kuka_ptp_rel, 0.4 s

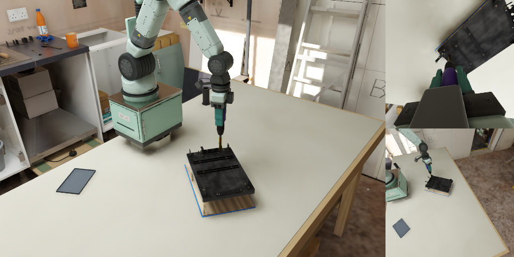R joints -2 24 7 123 -5 33 -10, 390 27 224, 1 0 -100, 39 -92 0, 34. Camera 1074 -875 838, -59 64 -50, 75 66 -3

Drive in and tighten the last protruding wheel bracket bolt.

PTP_REL {A1 1.10, A2 -2.38, A3 -0.39, A4 -4.82, A5 0.87, A6 6.72, A7 0.07}
GRIP(0.0)
